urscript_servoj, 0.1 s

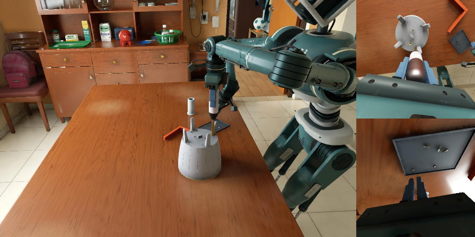R joints 79 49 -116 125 -136 83 -46, 371 -247 44, 28 -30 -91, 73 68 0, 8. L joints 111 33 -99 101 -72 89 44, 441 114 295, -1 0 -100, -38 -93 1, 36. Torso joints 395. Base. Camera 595 1004 716, -2 -88 -48, -100 3 -3
servoj([1.3766, 0.8593, -2.0258, 2.1760, -2.3703, 1.4531, -0.7950]) # right
rq_move(237) # right
servoj([1.9288, 0.5801, -1.7288, 1.7645, -1.2619, 1.5564, 0.7696]) # left
rq_move(172) # left
set_torso([0.395])
set_base([0.000, 0.000, 0.0000])

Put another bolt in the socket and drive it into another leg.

servoj([1.3722, 0.8576, -2.0276, 2.1715, -2.3749, 1.4498, -0.7936]) # right
rq_move(234) # right
rq_move(254) # left
set_base([0.000, 0.000, 0.0001])
